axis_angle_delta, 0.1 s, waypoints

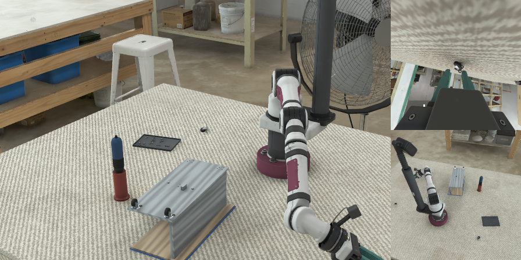R 369 493 33, -36 78 -50, -88 -47 -9, 29. Camera 1475 824 887, -71 -57 -41, -61 79 -3

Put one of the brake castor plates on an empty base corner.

position: 0.0 0.0 -1.2; rotation: 0.46 -0.87 0.18 0.7
